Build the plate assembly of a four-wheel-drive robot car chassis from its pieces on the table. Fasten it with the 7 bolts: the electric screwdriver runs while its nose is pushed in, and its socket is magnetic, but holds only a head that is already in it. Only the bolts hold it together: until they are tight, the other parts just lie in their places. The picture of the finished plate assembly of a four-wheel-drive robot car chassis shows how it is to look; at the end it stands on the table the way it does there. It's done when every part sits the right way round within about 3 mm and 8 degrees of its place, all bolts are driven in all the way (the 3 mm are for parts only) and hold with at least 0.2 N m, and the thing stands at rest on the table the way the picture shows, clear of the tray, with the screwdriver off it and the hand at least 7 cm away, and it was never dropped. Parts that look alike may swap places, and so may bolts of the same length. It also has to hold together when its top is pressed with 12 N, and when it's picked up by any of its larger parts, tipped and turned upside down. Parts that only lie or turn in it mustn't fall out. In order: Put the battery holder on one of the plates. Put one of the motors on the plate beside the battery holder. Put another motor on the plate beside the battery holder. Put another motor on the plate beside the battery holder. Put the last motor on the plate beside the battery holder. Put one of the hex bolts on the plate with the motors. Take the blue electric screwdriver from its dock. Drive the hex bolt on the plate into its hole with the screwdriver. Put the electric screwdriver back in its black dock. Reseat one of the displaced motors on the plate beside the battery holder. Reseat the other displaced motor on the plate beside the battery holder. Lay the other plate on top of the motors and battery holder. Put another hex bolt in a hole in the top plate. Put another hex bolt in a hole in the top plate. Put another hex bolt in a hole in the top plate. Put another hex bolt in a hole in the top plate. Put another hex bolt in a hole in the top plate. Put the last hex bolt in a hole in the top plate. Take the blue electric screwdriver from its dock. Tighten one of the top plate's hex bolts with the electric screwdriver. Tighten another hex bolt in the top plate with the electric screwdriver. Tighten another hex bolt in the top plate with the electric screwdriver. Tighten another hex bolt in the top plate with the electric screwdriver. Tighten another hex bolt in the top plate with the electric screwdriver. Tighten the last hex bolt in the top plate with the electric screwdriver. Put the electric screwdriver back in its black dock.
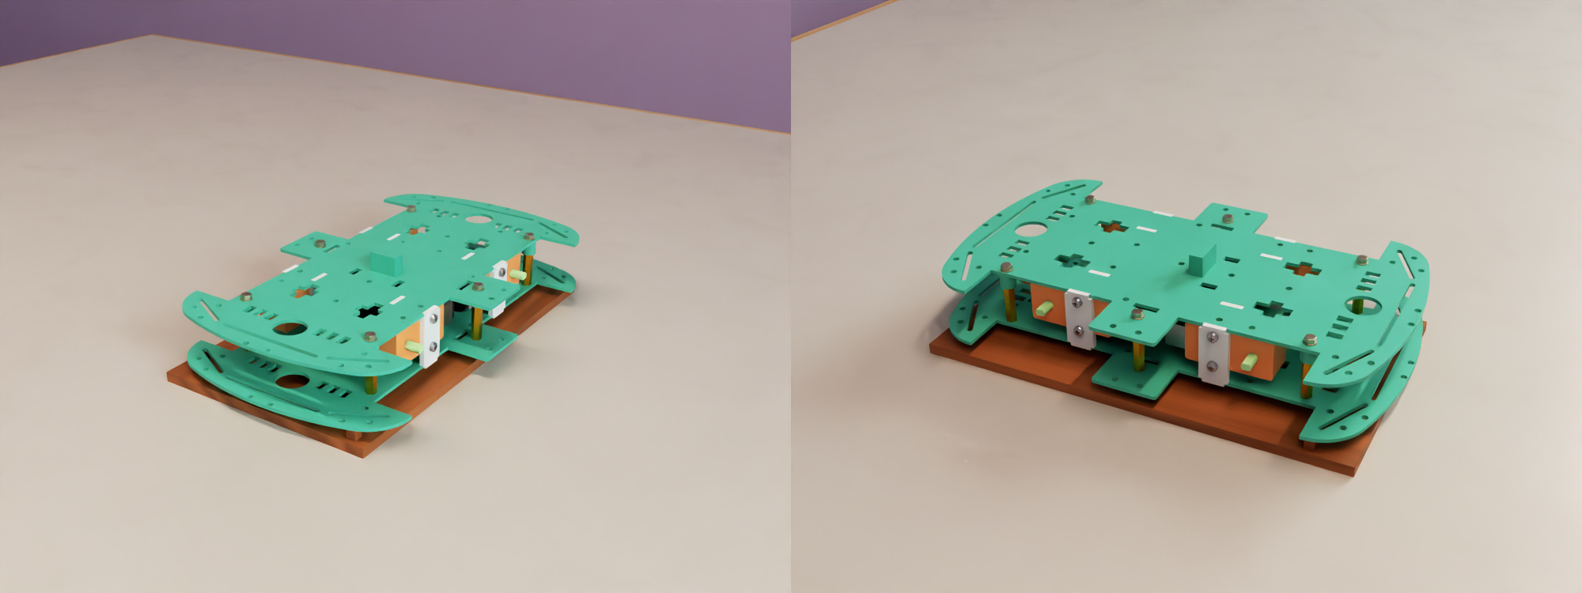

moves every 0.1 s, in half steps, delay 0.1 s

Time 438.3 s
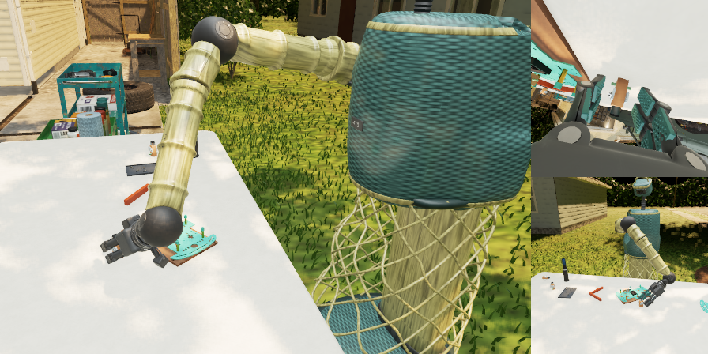C524 R414641457443564551433500426055e466523514

R493492505475500471500
R496494504475502471500
R497492503475500471500
R496492502475500471500e467502581
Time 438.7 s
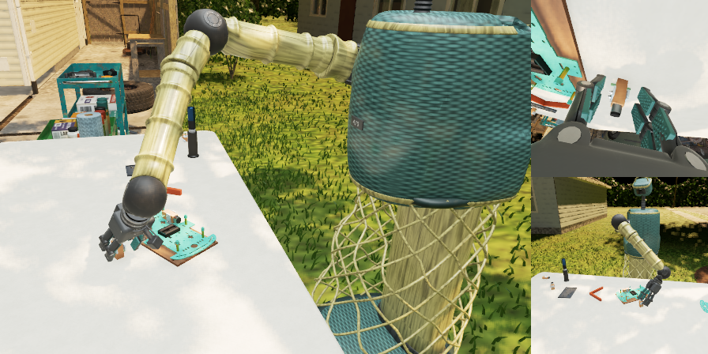C524 R413639457458582538433500426055e459520530

R495492506475500471500
R496496507473500470500
R496494504473500470500
R494492503473500470500e474526579
